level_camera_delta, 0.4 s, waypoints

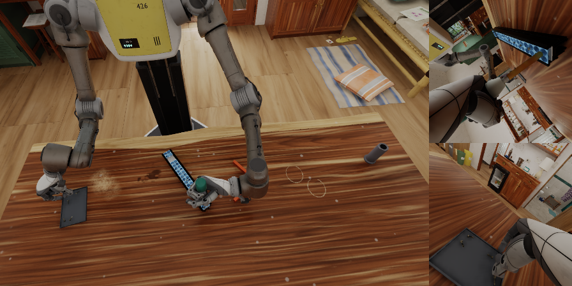R -617 833 317, 10 99 -5, -94 7 -35, 0, tips 18 39 122, 19 62 124, 7 47 80, -11 44 71. L -103 700 232, -73 5 -69, 69 -3 -73, 0, tips 22 -64 116, 21 -40 73, 6 -39 73, -10 -36 66. Base. Camera 869, -2 83 56, 100 2 0

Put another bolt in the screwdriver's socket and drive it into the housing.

R500500500t500500500i500500500m500500500r500500500 L505496496503500504500t501493495i500493489m500490491r499491492 B500500500
